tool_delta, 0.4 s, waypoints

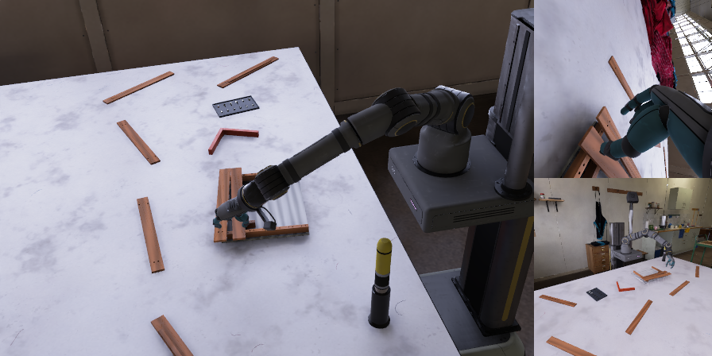R -148 956 1108, -3 91 42, -100 -2 -2, 33, tips 13 8 105, 13 70 105, 5 37 62. Base. Camera 1802, -4 59 80, 100 6 0

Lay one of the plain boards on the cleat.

R512485536495501490500t500500500i500500500m500500500 B500500500
